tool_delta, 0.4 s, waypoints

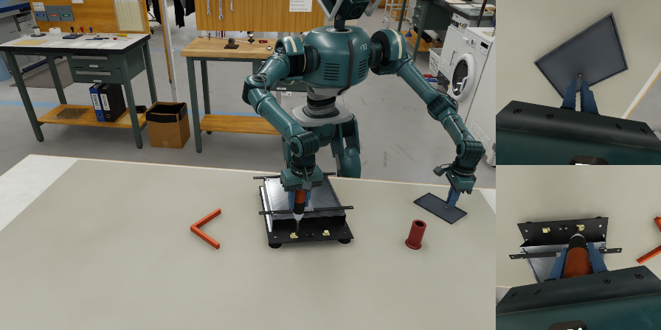R 141 666 843, -1 100 6, -97 0 -24, 34. L 706 789 998, -1 100 0, 15 1 99, 10. Base. Camera 822, -1 53 85, 100 2 0

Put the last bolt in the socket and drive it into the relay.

R500499496500500500466 L501501504500500500501 B500500500
